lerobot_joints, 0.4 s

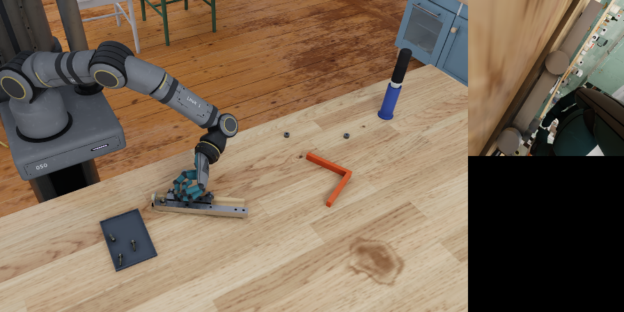R joints -44 66 15 68 -77 101 60, 447 223 44, -8 -94 -32, 100 -8 0, 1, tips 15 30 90, 16 48 91, 6 37 53. Torso joints 462. Base. Camera 1115 5 846, -62 36 -70, 49 87 1
{"j1.pos": -44.4, "j2.pos": 65.9, "j3.pos": 15.2, "j4.pos": 68.3, "j5.pos": -77.3, "j6.pos": 100.6, "j7.pos": 60.4, "grip.pos": 1, "thumb_x.pos": 15.1, "thumb_y.pos": 29.5, "thumb_z.pos": 90.0, "index_x.pos": 15.8, "index_y.pos": 48.3, "index_z.pos": 91.4, "middle_x.pos": 5.6, "middle_y.pos": 37.5, "middle_z.pos": 53.3, "t1.pos": 462.5, "forward.pos": 0.0, "left.pos": 0.0, "turn_left.pos": 0.0}

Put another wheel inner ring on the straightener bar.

{"j1.pos": -44.3, "j2.pos": 65.9, "j3.pos": 15.2, "j4.pos": 68.3, "j5.pos": -77.3, "j6.pos": 100.6, "j7.pos": 60.4, "grip.pos": 7, "thumb_x.pos": 15.0, "thumb_y.pos": 26.4, "thumb_z.pos": 90.0, "index_x.pos": 14.8, "index_y.pos": 52.0, "index_z.pos": 91.4, "middle_x.pos": 5.6, "middle_y.pos": 36.4, "middle_z.pos": 60.9, "t1.pos": 462.4, "forward.pos": 0.0, "left.pos": 0.0, "turn_left.pos": 0.0}
